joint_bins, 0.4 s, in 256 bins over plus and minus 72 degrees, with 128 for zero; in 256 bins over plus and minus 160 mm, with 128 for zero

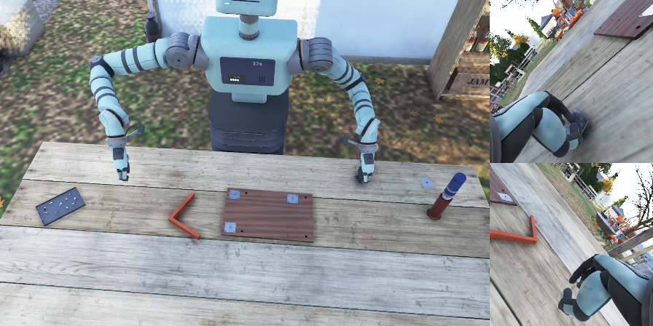R joints 6 78 -1 120 80 -68 45, 451 -381 880, 0 0 -100, 99 16 0, 4, tips 15 27 90, 15 52 92, 6 37 62. L joints -23 36 22 128 58 -76 35, 312 444 772, 0 0 -100, -98 -20 0, 0, tips 15 -30 90, 16 -45 91, 6 -36 59. Torso joints 209. Base. Camera 1201 86 1905, -63 -6 -77, -9 100 0

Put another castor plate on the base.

128 128 128 128 128 128 128 14 128 128 128 128 128 128 128 128 128 128 130 130 130 130 126 130 0 128 128 128 128 128 128 128 128 128 128 128 128 128
